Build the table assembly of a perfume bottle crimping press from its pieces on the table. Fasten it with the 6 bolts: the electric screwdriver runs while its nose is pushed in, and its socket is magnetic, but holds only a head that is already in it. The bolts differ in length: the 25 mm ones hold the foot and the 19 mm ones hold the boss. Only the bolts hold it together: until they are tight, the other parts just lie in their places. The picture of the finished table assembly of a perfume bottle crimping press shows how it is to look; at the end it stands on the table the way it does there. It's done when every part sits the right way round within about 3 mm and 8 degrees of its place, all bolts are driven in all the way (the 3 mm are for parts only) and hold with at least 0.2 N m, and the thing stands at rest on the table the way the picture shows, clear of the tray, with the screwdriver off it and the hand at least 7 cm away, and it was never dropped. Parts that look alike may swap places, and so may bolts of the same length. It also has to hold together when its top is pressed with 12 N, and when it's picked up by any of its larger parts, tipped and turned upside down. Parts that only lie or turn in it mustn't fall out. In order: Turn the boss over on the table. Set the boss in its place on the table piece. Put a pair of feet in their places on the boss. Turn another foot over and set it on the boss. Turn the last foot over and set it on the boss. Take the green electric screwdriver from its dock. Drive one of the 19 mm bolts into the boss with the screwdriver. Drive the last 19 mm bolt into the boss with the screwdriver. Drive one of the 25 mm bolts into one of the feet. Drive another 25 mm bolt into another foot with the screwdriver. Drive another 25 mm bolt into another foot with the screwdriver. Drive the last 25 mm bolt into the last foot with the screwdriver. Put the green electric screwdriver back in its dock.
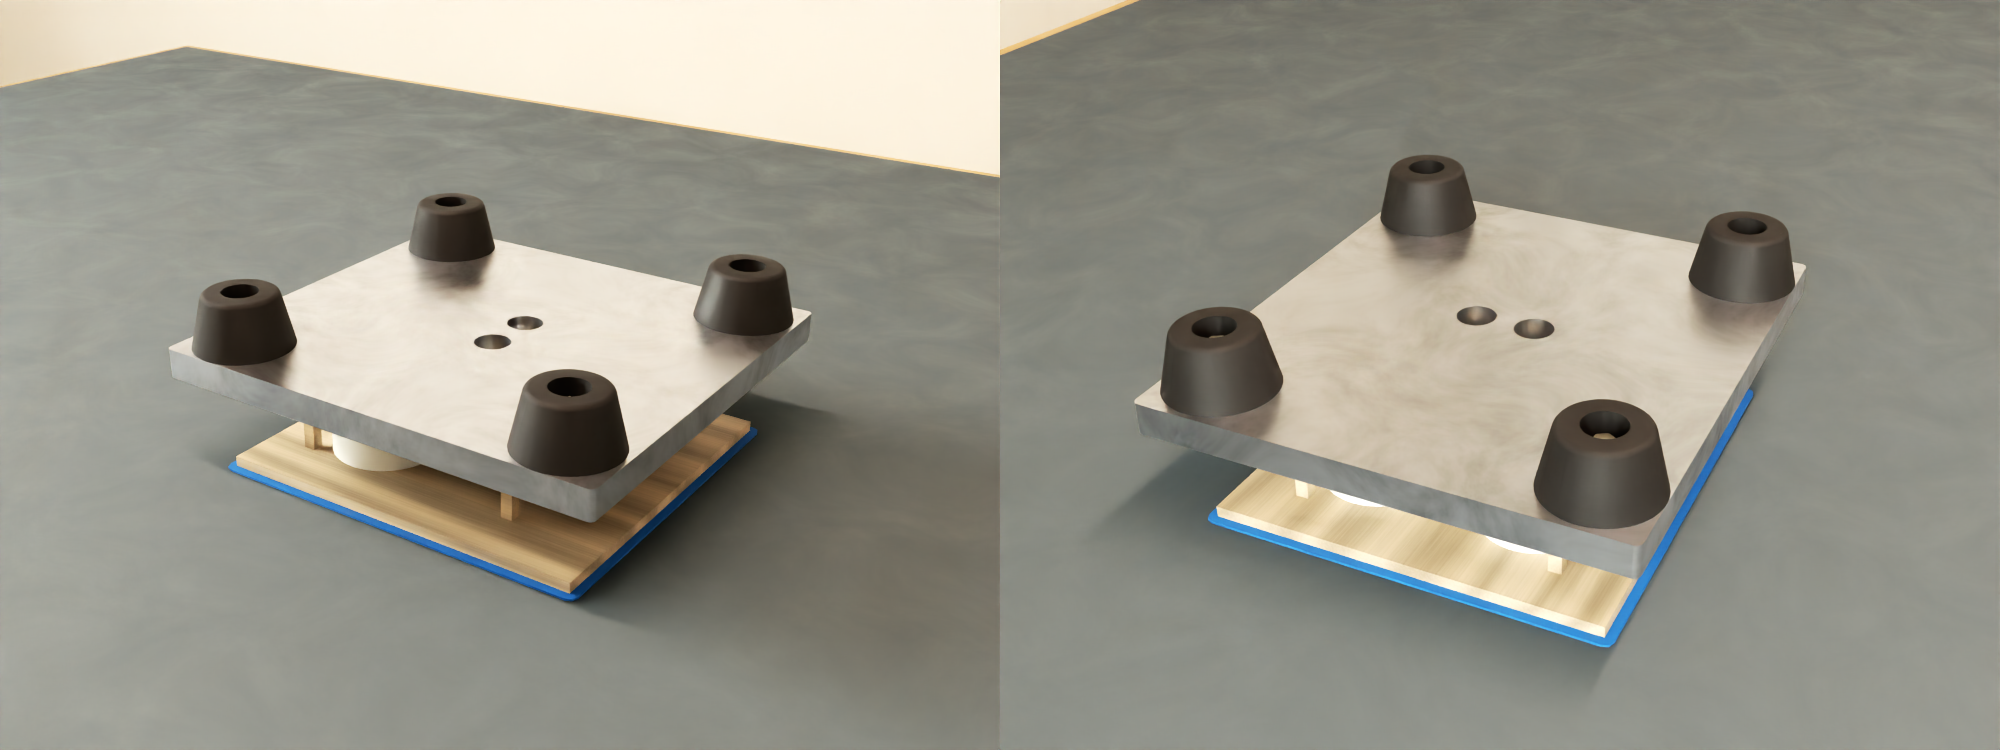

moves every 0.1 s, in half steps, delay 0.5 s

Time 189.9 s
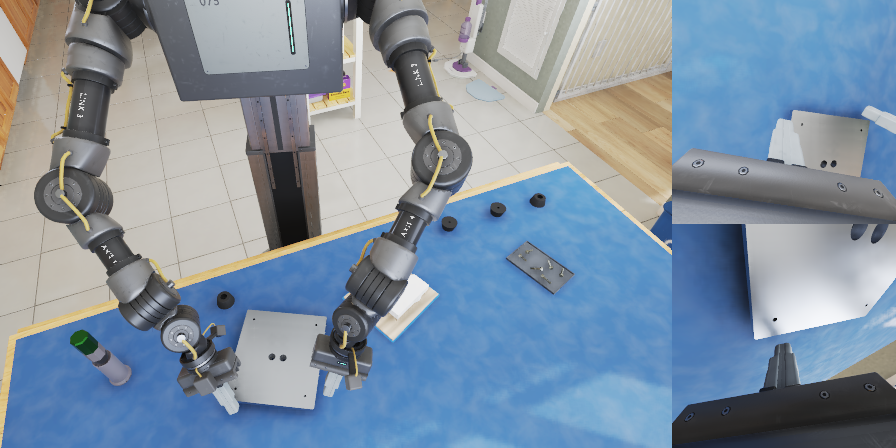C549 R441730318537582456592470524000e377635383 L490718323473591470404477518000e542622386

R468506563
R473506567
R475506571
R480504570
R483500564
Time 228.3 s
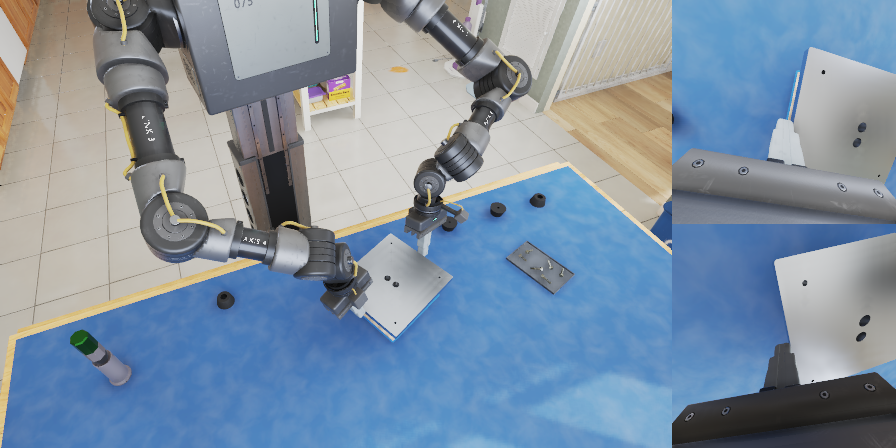C549 R509718368529596501566479572000e432628358 L550718410500596473428481434000e593633472

R519488518e498512508 L484488484e493518517
hold
hold
hold
hold
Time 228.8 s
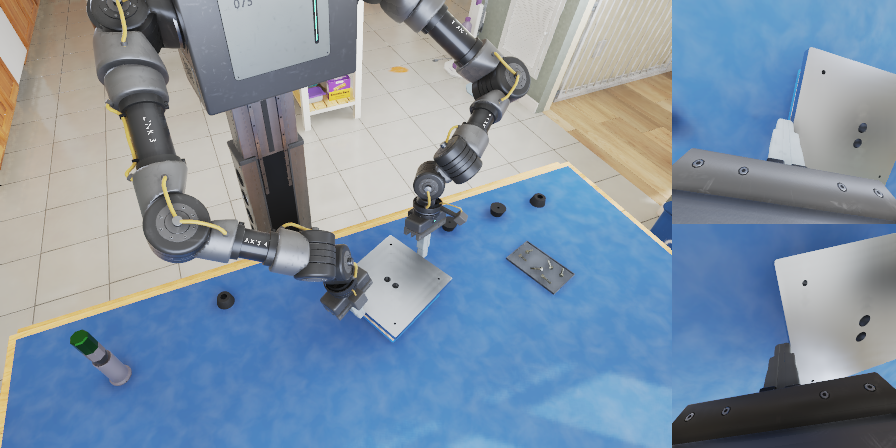C549 R509719368529596501566479572000e432628358 L550719410501596473428482433000e593633472

hold
hold
hold
hold
hold
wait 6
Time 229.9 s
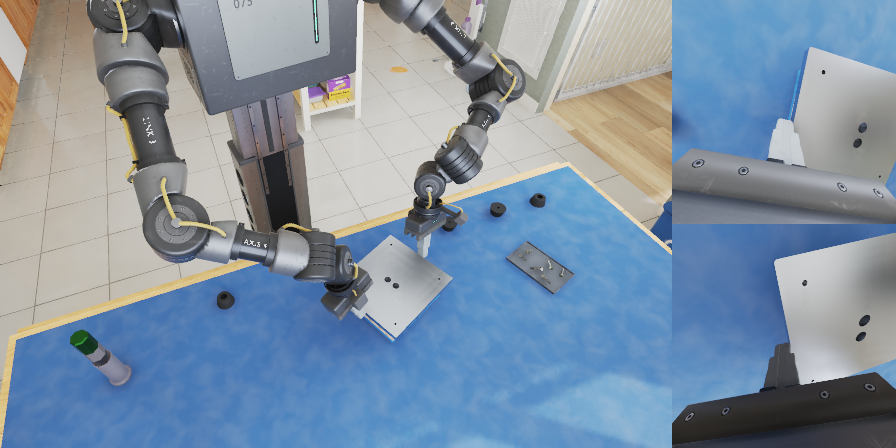C549 R509719368529596501566479572000e431630359 L550719410501596473428482433000e592636474

hold
R519488523 L481488485
R521488524 L479488481
R523490525506498494500 L477492480492502507500
R524490526 L476492477
R524492526 L478492478
R523492527507498492500 L479492476491504508500
L477492475
R525488528507498492500 L476490477
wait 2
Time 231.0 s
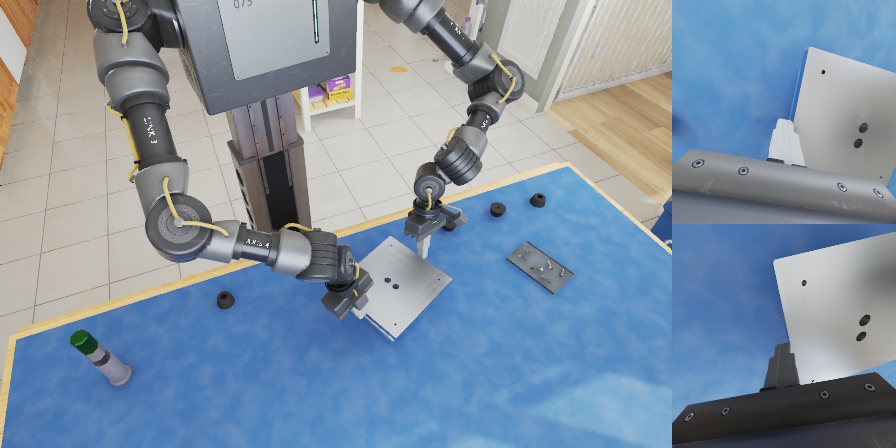C549 R509720368528596500567480572000e432630359 L551720410501596473428482433000e592636474

L475486476
hold
hold
Le493510508
R525488528
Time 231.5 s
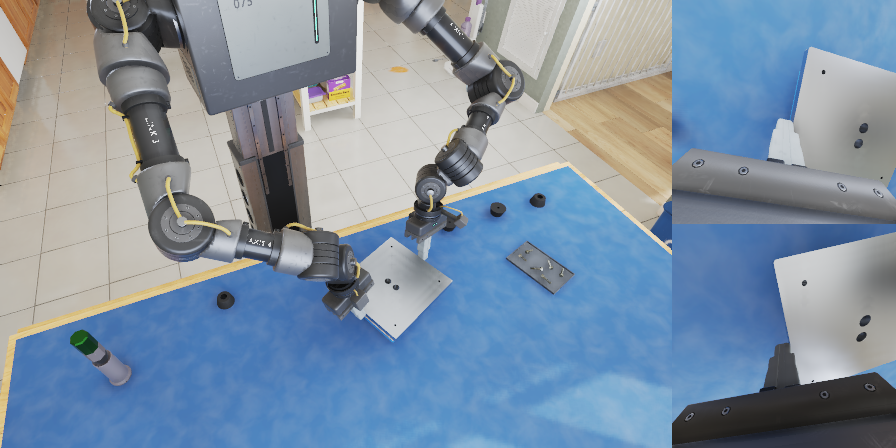C549 R509720368527596499568482571000e433630359 L551721409500596473427482434000e591636474

hold
hold
hold
hold
hold
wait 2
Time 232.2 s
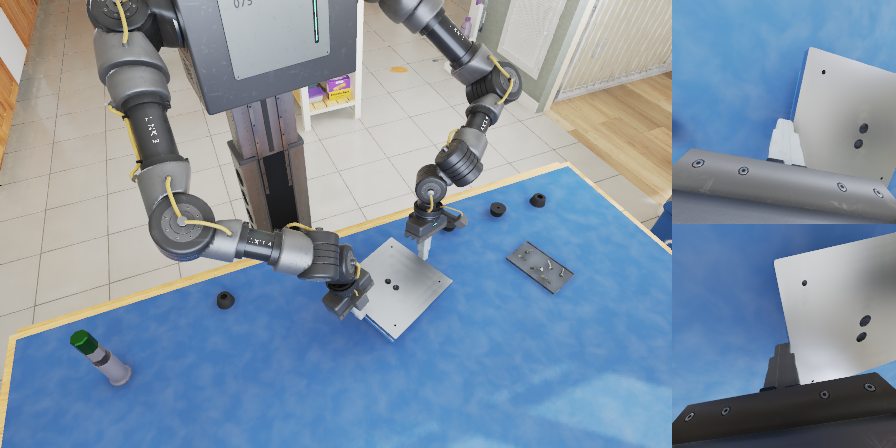C549 R509721368527596499568482571000e433630360 L551721409501596473427482434000e591637475

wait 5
L474484478
R523486527
R523484527 L474484478
L474484478
R525486528509498492500 L474482478492502509500
hold
hold
R524486526
hold
hold
Re496514507 Le494510506
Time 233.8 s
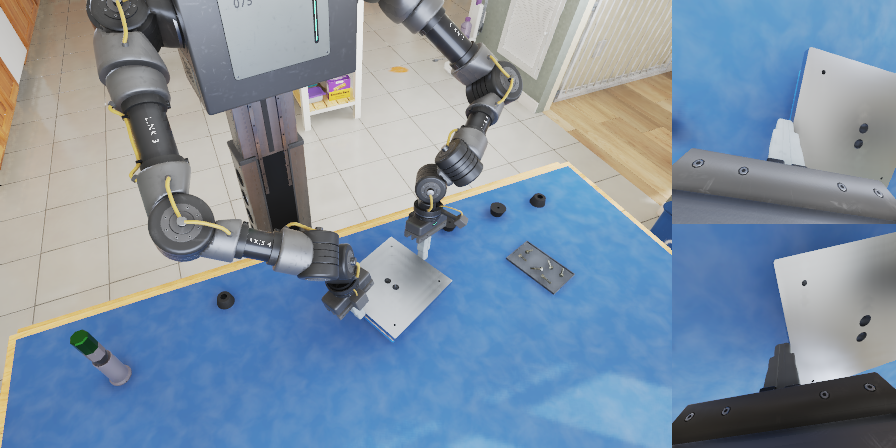C549 R509720368527596500568481571000e433630360 L551720409500597474427482434000e591637474

hold
hold
hold
hold
hold
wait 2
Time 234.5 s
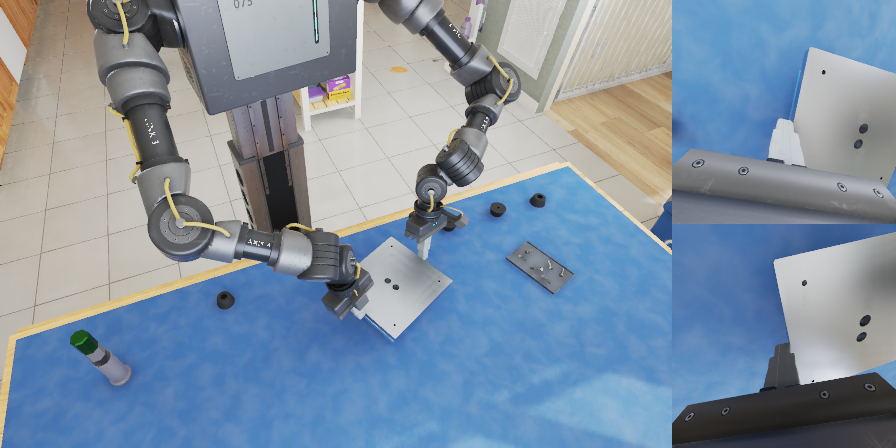C549 R509720368527596500568481571000e433631360 L551720409500597474427482434000e590638475

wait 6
R525488528
L474488478
R525490528 L474490478
R524492526 L474492478
R523494527 L474492478
R525494528 L474492478
R525492528
R526492527508496491500 L475492479491502508500
hold
hold
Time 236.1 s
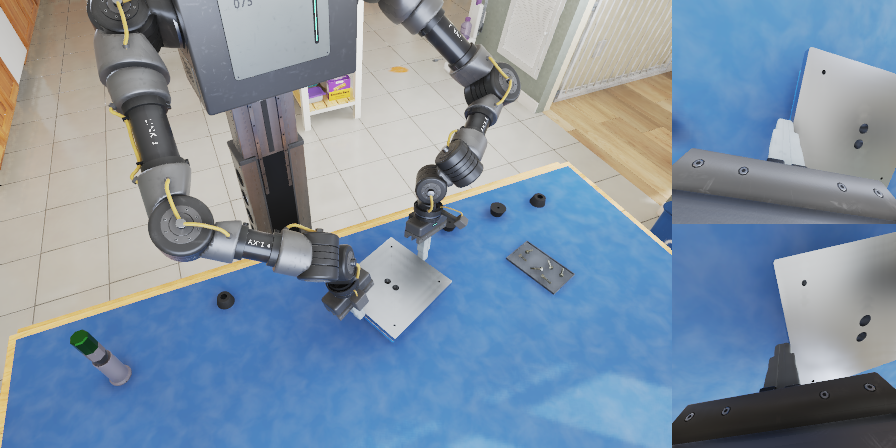C549 R509721368527596500568481571000e433631360 L551722409500596474427482434000e590639475

hold
hold
hold
R525494528 Le491512504
hold
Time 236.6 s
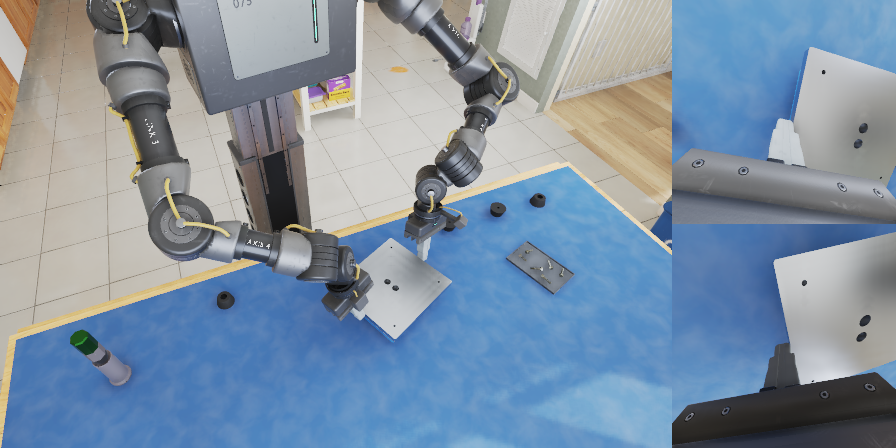C549 R509721368527596500568481571000e433631360 L551722409500596473427481434000e590639476

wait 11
R523492525 L479492481
R515492518 L485492487
R511492513 L489492491
R508492509 L493492496
R507492508
hold
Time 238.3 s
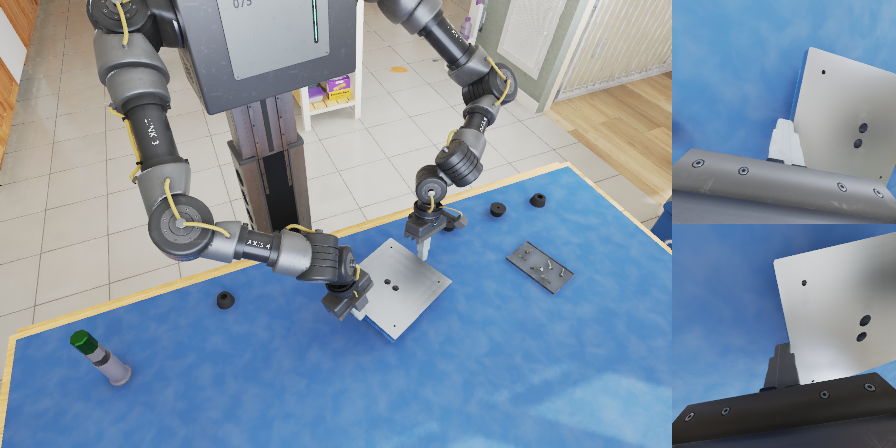C549 R509721368527596500568481571000e433632360 L551722409500596473427481434000e590640477

R506492510503500495500 L493492496
hold
hold
hold
hold
